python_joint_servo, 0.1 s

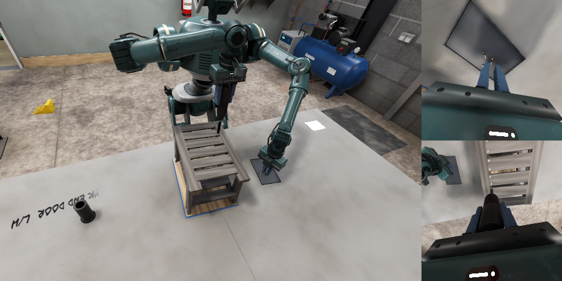R joints 108 34 -81 105 -71 103 -105, 402 -111 364, 1 0 -100, 0 -100 0, 37. L joints 92 9 -132 66 -68 54 157, 537 94 31, 1 1 -100, 95 31 1, 12. Torso joints 397. Base. Camera 914 -435 735, -63 36 -69, 41 90 10
right.servo_j([1.877, 0.590, -1.422, 1.830, -1.241, 1.806, -1.841])
right.gripper.move(0.037)
left.servo_j([1.608, 0.163, -2.306, 1.149, -1.188, 0.938, 2.738])
left.gripper.move(0.012)
torso.move(0.397)
base.move(0.000, 0.000, 0.000)

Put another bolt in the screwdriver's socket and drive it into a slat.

right.servo_j([1.870, 0.591, -1.425, 1.832, -1.242, 1.801, -1.843])
right.gripper.move(0.000)
left.servo_j([1.608, 0.162, -2.305, 1.147, -1.186, 0.939, 2.736])
